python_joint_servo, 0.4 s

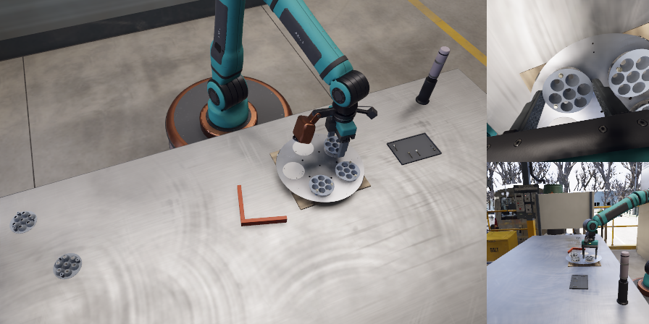R joints -39 1 114 0 64 115, 508 367 54, 2 1 -100, 97 25 2, 74. Base. Camera 1384 87 1046, -63 -1 -78, -2 100 0
arm.servo_j([-0.688, 0.021, 1.993, -0.008, 1.112, 2.014])
arm.gripper.move(0.074)
base.move(0.000, 0.000, 0.000)

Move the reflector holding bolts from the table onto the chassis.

arm.servo_j([-0.688, 0.025, 2.000, -0.009, 1.100, 2.014])
arm.gripper.move(0.068)
